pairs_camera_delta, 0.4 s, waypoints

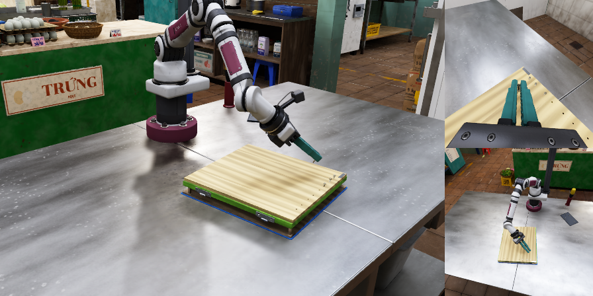R 236 18 1132, 72 54 43, 18 46 -87, 6. Camera 559, 2 -92 -40

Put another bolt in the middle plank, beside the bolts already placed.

position x=-2 y=+34 z=-53 rotation rx=+1.4 ry=+14.6 rz=-9.6 grip=-6
